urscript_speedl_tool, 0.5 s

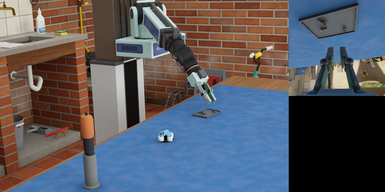R 263 548 2021, 43 77 -48, 79 -6 60, 15. Base. Camera 1379, -1 25 97, 100 4 0

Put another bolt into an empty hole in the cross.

speedl(in_tool([0.022, 0.022, 0.014, -0.01, -0.06, -0.10]), a=5)
rq_move(214)
set_base([0.000, 0.000, 0.000])
